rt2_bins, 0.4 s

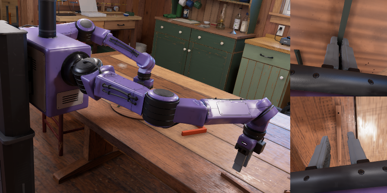R 386 -688 84, -1 8 -100, 100 2 -1, 36. L 548 -44 37, 0 0 -100, 36 -93 0, 8. Base. Camera -474 -987 639, 69 62 -38, 70 -71 12

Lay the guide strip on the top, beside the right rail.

0 126 115 123 120 129 111 158 128 128 128 128 128 128 255 128 128 128
